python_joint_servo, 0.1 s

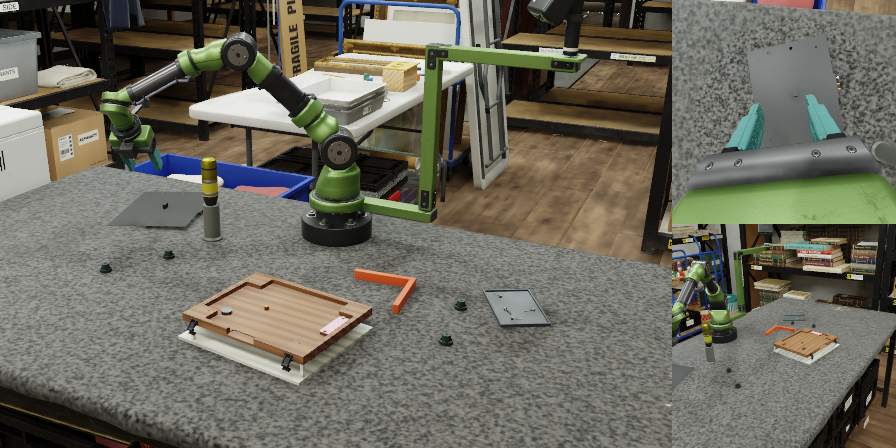R joints 59 40 -5 79 -57 87 -94, 111 -477 137, -55 -14 -82, -30 95 4, 60. Camera 1615 794 731, -84 -41 -36, -44 90 1
arm.servo_j([1.034, 0.690, -0.086, 1.375, -1.003, 1.522, -1.646])
arm.gripper.move(0.060)

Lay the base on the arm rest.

arm.servo_j([1.116, 0.660, -0.095, 1.387, -0.815, 1.424, -1.752])
arm.gripper.move(0.030)
